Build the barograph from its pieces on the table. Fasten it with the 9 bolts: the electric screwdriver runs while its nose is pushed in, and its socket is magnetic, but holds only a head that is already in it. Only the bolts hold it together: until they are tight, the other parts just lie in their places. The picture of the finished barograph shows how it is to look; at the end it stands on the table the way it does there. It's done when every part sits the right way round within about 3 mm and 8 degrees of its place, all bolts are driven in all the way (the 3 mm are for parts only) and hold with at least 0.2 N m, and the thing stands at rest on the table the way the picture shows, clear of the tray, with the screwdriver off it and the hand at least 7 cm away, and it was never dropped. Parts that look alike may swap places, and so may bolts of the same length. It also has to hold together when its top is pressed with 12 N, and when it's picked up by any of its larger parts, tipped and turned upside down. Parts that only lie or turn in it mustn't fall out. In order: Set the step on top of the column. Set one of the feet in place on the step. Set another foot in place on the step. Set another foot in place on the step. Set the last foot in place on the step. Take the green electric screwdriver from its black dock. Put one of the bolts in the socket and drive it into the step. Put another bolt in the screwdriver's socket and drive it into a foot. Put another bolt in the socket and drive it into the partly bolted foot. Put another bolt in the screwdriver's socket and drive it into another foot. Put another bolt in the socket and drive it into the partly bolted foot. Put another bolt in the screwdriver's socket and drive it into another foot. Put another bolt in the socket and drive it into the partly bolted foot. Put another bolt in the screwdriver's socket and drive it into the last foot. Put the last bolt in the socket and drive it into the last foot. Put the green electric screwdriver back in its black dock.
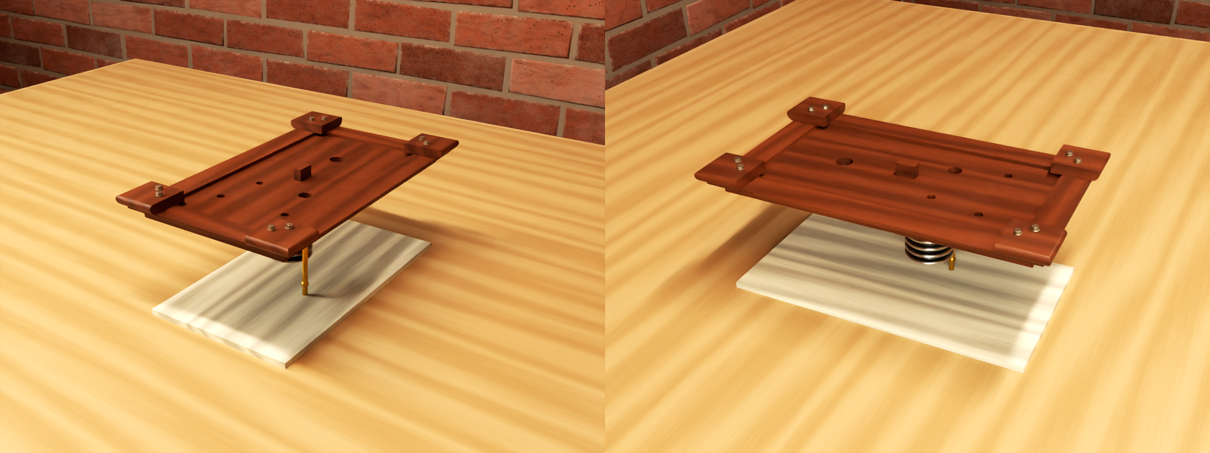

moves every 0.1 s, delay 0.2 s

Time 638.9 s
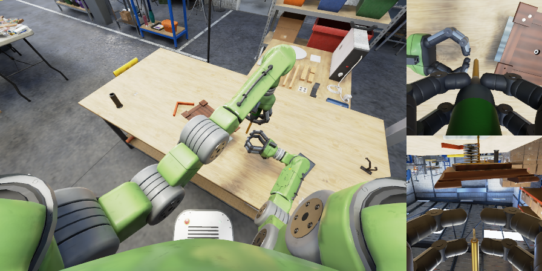C557 R558653345419503558442499419012t518486630i518514630m482514630r482485631e556635254 L552616349503600498417503556009t519513630i518488630m482492629r482511629e498573296

R530509487482499489500 L472499513i501524478m502518488r501476480
R537511486477500485500 L463501518t499487490i501524479m502517489r501476481
R542514484474501483500t500499500i500501500m500501500 L457502522i501525478m502517488r501476480
R544514482473503482500 L454502524i502525478m502518488r502476480
R545514483473504480500 L453502524i502524478m502518488r502476480e479510513
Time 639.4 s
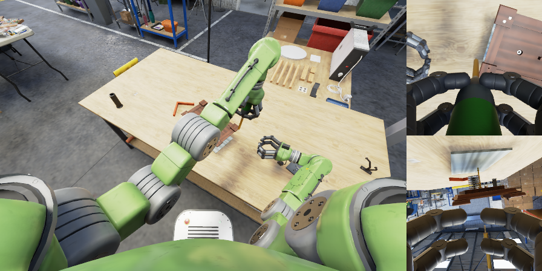C557 R576660337424540551440483422012t518485630i518514630m482514630r482485631e564630257 L536616358503600498417504556008t519512629i518488630m482492629r482511629e490575299

R545515483474505480500 L452501524i502524478m502518488r502476480
R544515483474506479500 L452502525i502524478m502518488r502476480
R543515483475507478500 L452501525i502524478m502518488r502476480
R543515484476507478500 L452501523i502524478m502518488r501476480e478499512
R543515484477508477500 L452501523i501524478m502518488r501476480
